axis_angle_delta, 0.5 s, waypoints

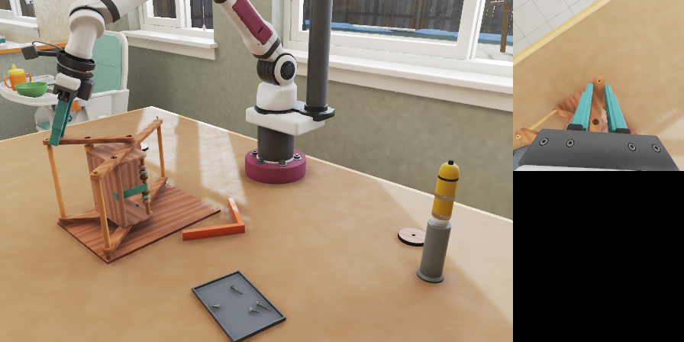R 527 -132 966, 29 -25 -92, -64 -77 0, 21. Camera 865 758 1261, -66 -64 -40, -69 72 0

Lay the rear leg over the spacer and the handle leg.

position: 0.0 0.0 -0.7; rotation: 0.65 -0.24 -0.72 0.7; gripper: 0.0
